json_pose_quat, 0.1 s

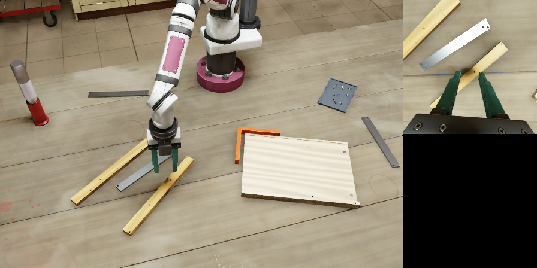R 397 -278 823, 0 -4 -100, 14 99 -4, 38. Camera 1045 -352 1668, -65 18 -74, 26 97 0
{"arm": {"position": [0.397, -0.278, 0.823], "rotation": [0.002, 0.071, 0.997, -0.018], "gripper": 0.038}}

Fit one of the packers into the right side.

{"arm": {"position": [0.371, -0.327, 0.819], "rotation": [-0.002, 0.222, 0.975, -0.017]}}
